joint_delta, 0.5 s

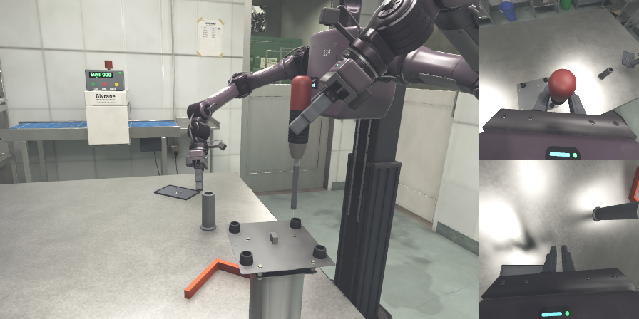R joints 65 40 -89 82 -51 4 -34, 523 -86 59, 7 49 -87, 31 82 49, 9. L joints -46 73 75 102 -81 13 66, 449 499 370, 62 -28 -74, -41 -91 0, 33. Torso joints 759. Base. Camera 687 989 447, -27 -93 -25, -96 27 3

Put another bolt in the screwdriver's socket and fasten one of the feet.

R516483534424399456780501 L501502506477497482499467 T501 B500500500
